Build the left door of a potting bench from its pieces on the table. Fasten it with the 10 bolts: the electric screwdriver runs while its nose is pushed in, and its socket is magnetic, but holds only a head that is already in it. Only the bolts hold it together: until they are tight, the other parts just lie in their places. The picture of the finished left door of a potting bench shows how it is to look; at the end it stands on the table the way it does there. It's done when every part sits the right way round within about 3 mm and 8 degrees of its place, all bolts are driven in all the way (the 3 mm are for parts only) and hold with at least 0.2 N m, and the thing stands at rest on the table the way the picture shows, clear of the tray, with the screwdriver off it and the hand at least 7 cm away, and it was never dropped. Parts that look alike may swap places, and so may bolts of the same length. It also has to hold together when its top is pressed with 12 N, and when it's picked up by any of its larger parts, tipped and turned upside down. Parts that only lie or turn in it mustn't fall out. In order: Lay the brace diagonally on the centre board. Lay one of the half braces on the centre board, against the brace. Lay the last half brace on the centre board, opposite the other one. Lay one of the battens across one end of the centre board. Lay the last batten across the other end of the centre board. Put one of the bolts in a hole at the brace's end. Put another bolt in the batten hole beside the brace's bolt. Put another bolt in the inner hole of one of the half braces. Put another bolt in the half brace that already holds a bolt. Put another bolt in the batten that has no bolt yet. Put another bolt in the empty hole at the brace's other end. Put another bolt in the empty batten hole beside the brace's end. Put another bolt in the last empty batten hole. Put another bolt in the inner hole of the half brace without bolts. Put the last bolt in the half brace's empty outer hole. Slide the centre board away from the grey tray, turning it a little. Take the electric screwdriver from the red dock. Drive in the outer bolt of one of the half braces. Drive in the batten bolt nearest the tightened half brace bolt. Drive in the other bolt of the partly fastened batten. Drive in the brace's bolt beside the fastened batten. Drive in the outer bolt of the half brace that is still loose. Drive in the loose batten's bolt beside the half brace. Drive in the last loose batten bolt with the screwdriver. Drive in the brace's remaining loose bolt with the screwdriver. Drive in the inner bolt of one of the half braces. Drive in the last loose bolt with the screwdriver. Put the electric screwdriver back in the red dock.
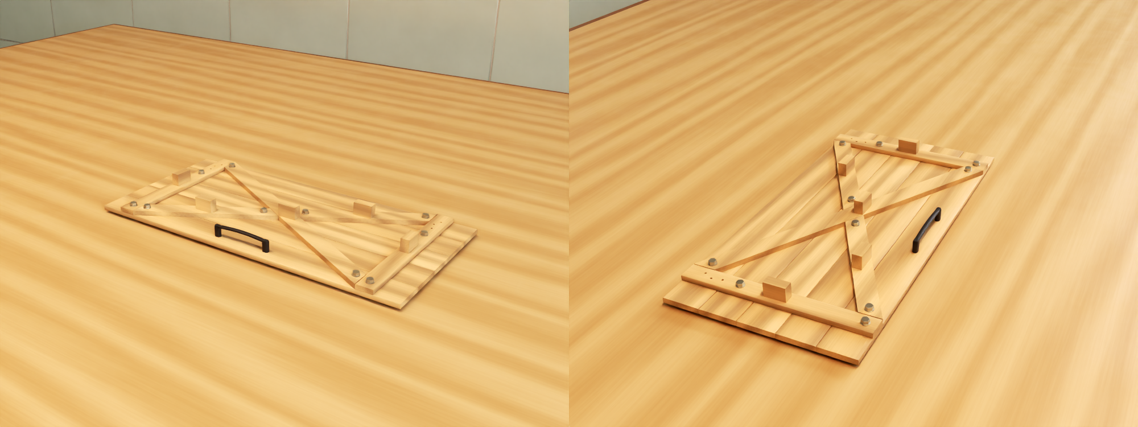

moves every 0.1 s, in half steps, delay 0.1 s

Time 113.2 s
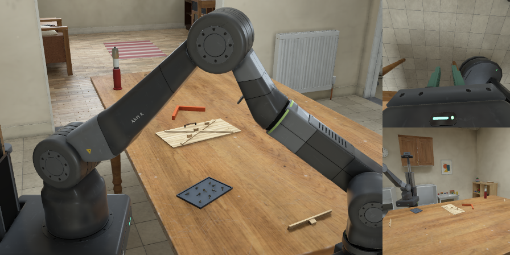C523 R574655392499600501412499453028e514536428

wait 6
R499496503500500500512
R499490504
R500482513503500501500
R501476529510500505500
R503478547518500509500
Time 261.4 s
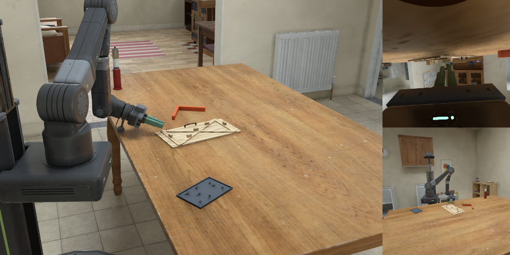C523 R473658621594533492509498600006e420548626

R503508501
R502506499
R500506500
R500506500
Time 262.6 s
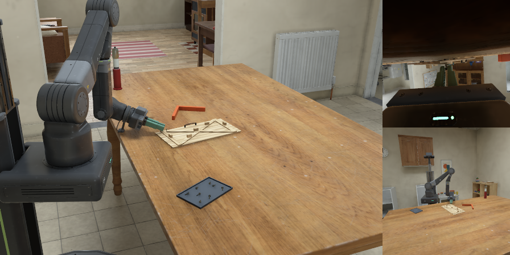C523 R474661621594533492509499600006e421551628

R497500499
R499500496
R502500495
R505500496
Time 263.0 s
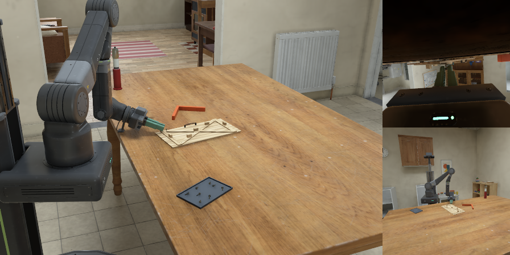C523 R473661621594533492509498600006e420551628

R503500501
R501500504
R500502500
R499502496
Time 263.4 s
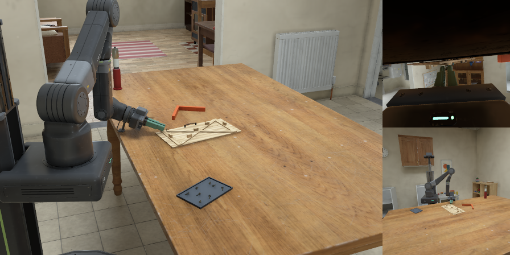C523 R474661622594533492509499600006e421551628

hold
R499500498
hold
hold
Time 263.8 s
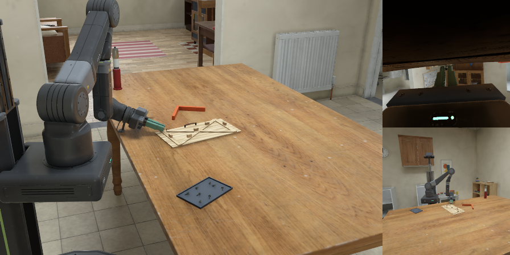C523 R474662621594533492509499600006e421552628

hold
hold
hold
R499500498500500500514
R499500498500500500504
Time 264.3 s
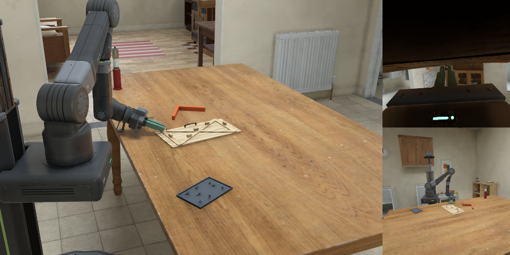C523 R474662621594533492509499600006e421552628

hold
hold
hold
hold
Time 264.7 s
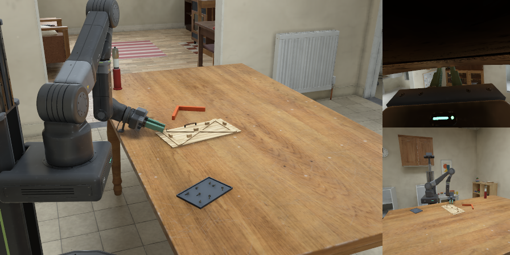C523 R474662621594533492509499600011e421552629

hold
hold
hold
hold
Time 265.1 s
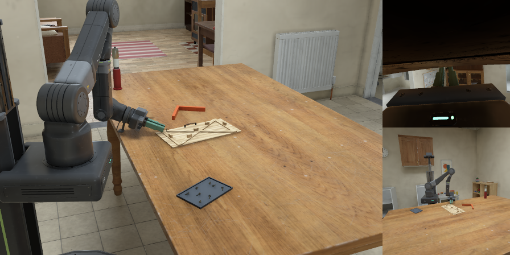C523 R474662621594533492509499600010e420552628

hold
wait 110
R500496500
R500494500
R500486500
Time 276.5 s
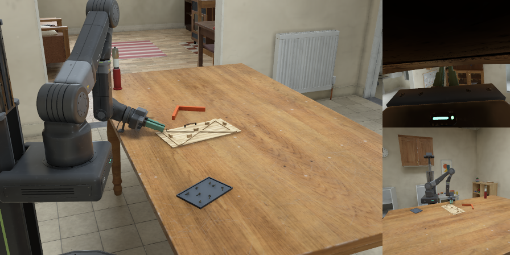C523 R474661622594533492509499600010e420552628

R499476498
R499464498
R499458498
R502462499
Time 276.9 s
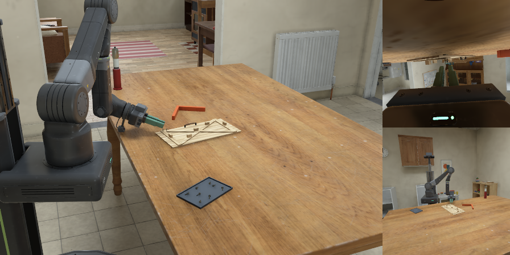C523 R473658622594533492509499600010e420547626

R501472497
R501484497
R501492497
hold
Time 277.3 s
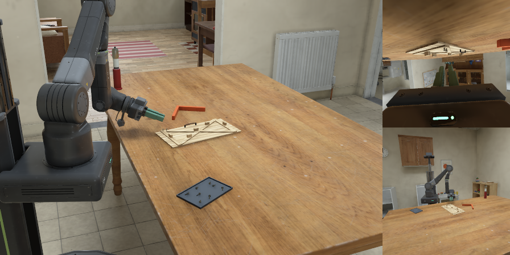C523 R474651622594533492508499600010e419541622

hold
R499500498
hold
B499502500
B497509500
B493519500
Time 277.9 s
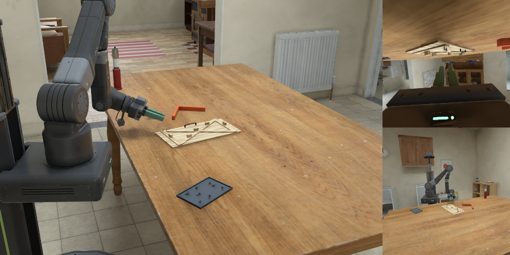C523 R474650622594533492509499600010e419541622

B489531500
B485542500
B483550500
B480556500
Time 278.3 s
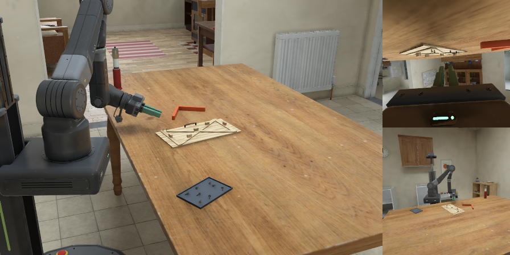C523 R469650634594533493508498600010e414541634

B479560500
B478562500
B479560500
B480557500
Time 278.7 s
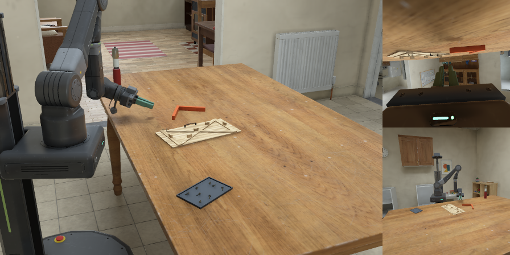C523 R459650659594533492509499600010e404541659

B482552500
B484544500
B487535500
B491524500
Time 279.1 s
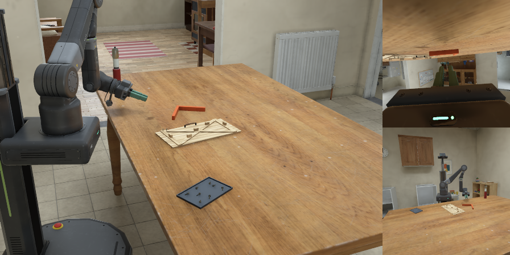C523 R450650681594533492509499600010e396541681

B496512500
hold
hold
hold
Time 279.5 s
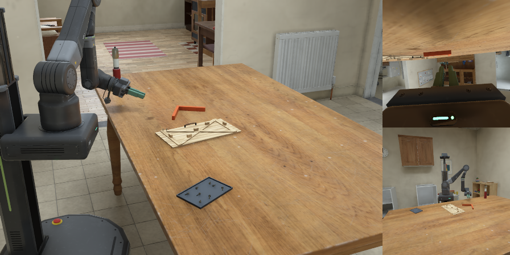C523 R447650687594533492509499600010e393541687

hold
hold
hold
hold
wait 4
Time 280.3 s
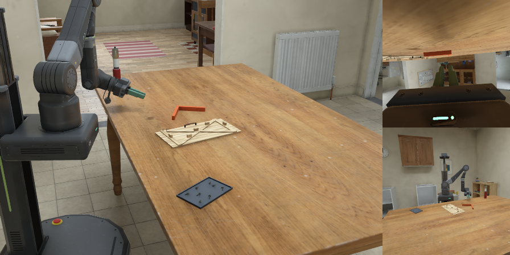C523 R448650687594533492509499600010e393541687

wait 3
R502500493502502499500
R506498485504506499500
R511498471508514499500
R516496454514524497500
R520494440518532498500
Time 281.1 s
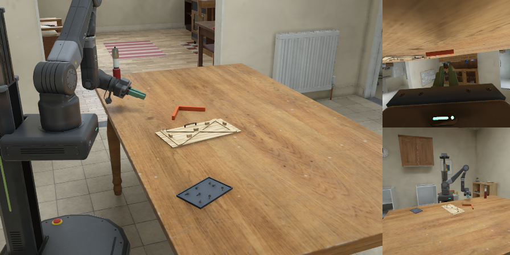C523 R449650684594533489514495599010e394541687

R523492431522538497500
R523490425524542496500
R522488421523544494500
R522488421523544492500
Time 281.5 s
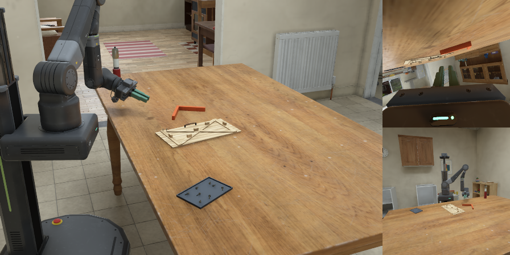C523 R454649670589534469539480590010e399539684

R526492421523544492500
R527494423523542492500
R523494425525542492500
R519494426524544490500
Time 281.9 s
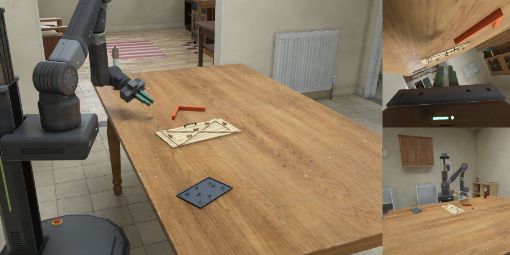C523 R459647653577537448564463568010e408535679

R517494427521544488500
R518492428521544488500
R518492428521544488500
R519494426521544488500
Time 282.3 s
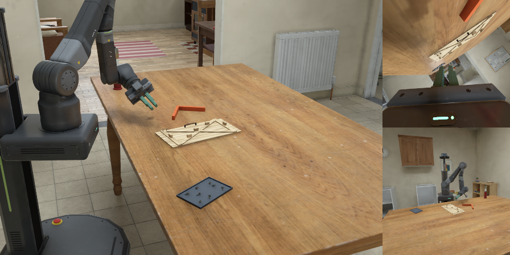C523 R463646638560542432577449537010e418531671

R519498426521544487500
R519498426520544485500
R520496428520544485500
R522494427518544485500
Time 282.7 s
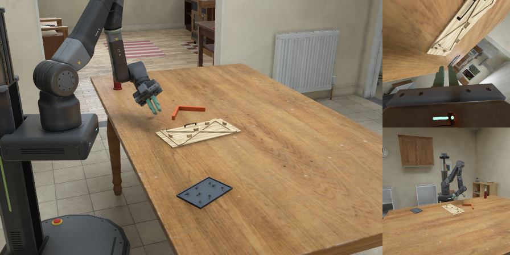C523 R468645622540549423578438501010e428528660

R523496425518544485500
R525498424518546483500
R522496423518546483500
R521496425517546482500
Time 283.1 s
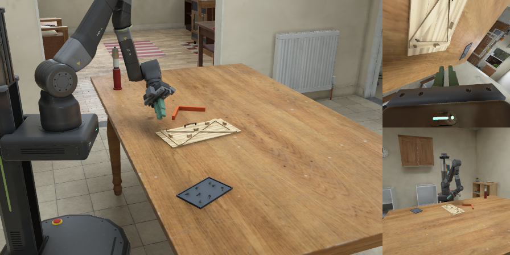C523 R473645606519557420566432467010e437524645

R520498428517546482500
R520500430517546482500
R521498432514546480500
R522498429514548480500
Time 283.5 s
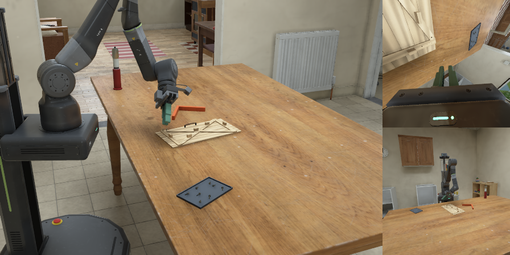C523 R478644590500566425540431439010e444522630

R524498426514548480500
R523498425514548480500
R522500429514548478500
R523500431512548479500
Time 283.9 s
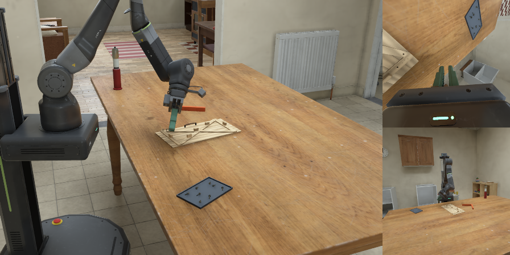C523 R483644575484575436505436424010e448521615

R525498430512548479500
R526498428512550479500
R526500428512550479500
R528504427512550479500
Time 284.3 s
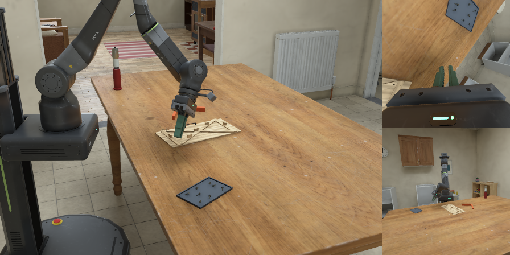C523 R489644560475584451467446423010e450522601

R530508426510550480500
R533510423509550478500
R533510423509550478500
R531508424511550477500
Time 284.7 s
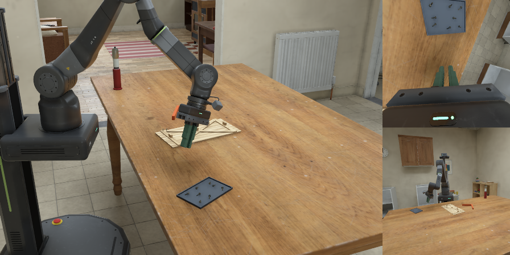C523 R496646543474591469433460438010e454526587

R530504426511552477500
R531500428509552476500
R532498428509550476500
R536500426509550476500
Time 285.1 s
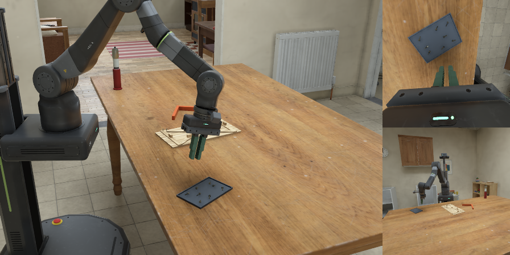C523 R503648527481597486408477467010e455531574

R536504426509550478500
R534508433508546480500
R527514442506538481500
R518520460504526486500
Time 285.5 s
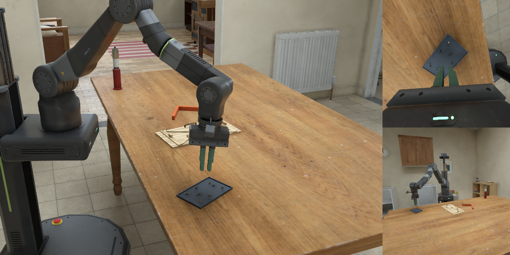C523 R511649512494600497400494502010e456538562

R511524475502514493500
R506524492501506496500
R502518499
R499510503
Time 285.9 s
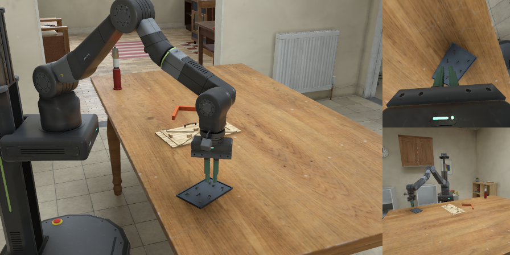C523 R514653505500600500401500515010e457543557

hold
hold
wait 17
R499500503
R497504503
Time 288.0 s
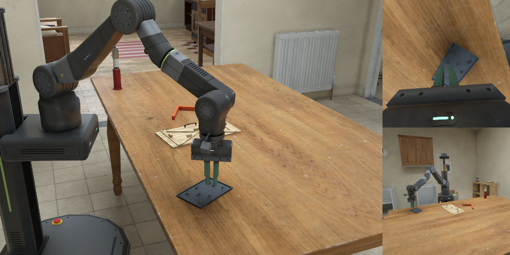C523 R515655505501600500401501515010e458544556

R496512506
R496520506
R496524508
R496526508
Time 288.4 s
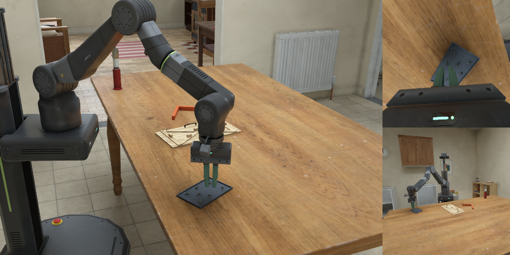C523 R514658506501600500401501515010e458545556

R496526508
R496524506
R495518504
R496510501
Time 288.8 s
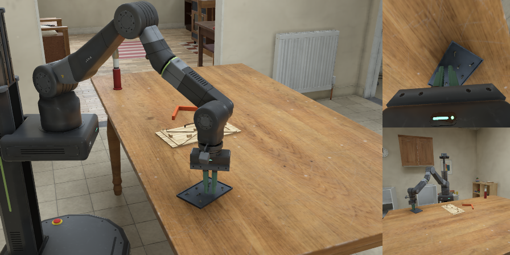C523 R514663507501600500401501515010e460547556

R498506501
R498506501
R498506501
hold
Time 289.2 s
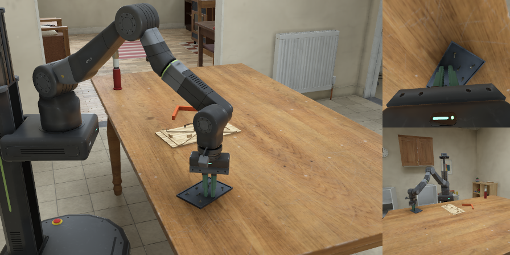C523 R513666507501600500401501515010e461548555

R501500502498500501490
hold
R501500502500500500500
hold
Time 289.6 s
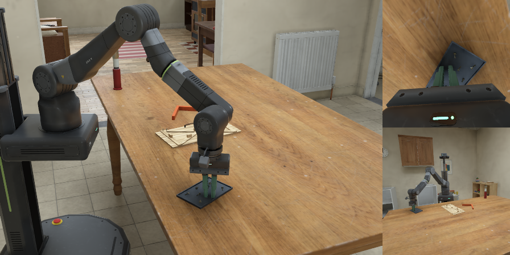C523 R514667507500600499401500515011e461549555

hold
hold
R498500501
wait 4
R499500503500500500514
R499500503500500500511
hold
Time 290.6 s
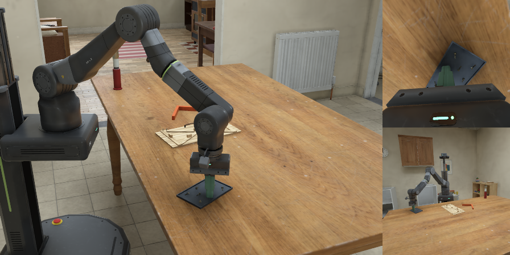C523 R514667507500600500401500515000e461549555

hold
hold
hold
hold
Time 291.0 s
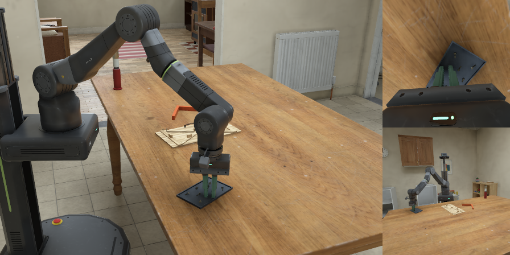C523 R514667507500600500401500515011e461549555

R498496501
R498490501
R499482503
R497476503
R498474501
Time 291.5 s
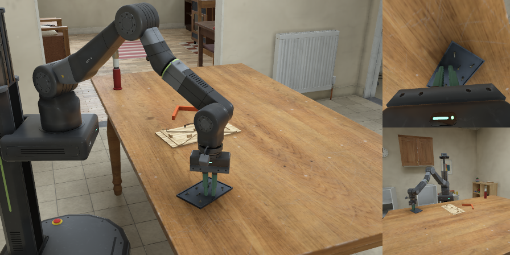C523 R514665507500600500401500515011e461548556

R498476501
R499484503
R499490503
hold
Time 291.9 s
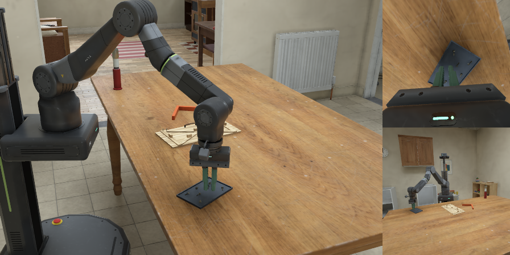C523 R513661507500600500401500515011e459545556

hold
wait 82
R497498503500504500500
R494498502500510500500
R491500503500522500500
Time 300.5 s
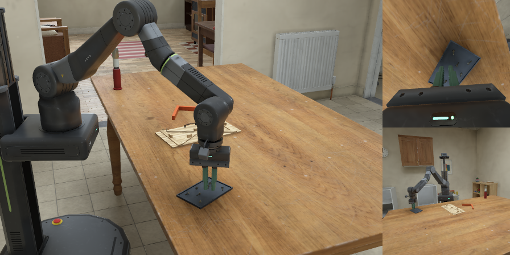C523 R513661507500600500401500517011e459545556

R485500505500534500500
R482500508500546500500
R479500512498554501500
R480502511498554501500
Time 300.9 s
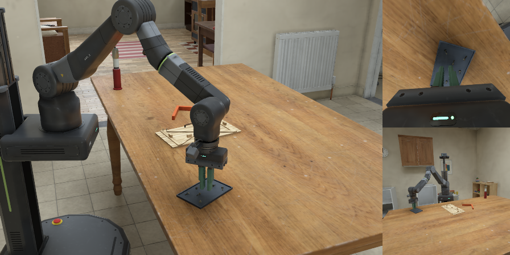C523 R511661508500600500410500544011e458544557

R480502509499550498500
R485500505499538498500
R491498503500524500500
R495500504500514500500
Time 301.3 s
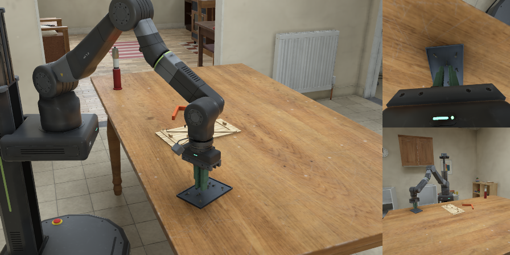C523 R507662510501600500429501570011e457541557

R497500503500506500500
hold
hold
hold
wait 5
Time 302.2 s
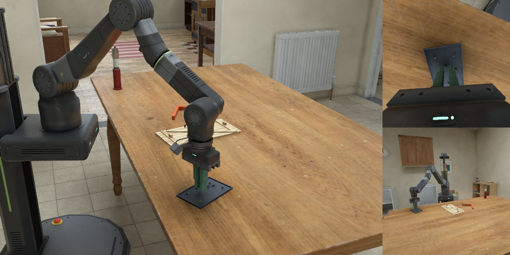C523 R507662510501600500432501573011e456541557

hold
R498500501
R497506499
R497512499
R498516501
R498514501
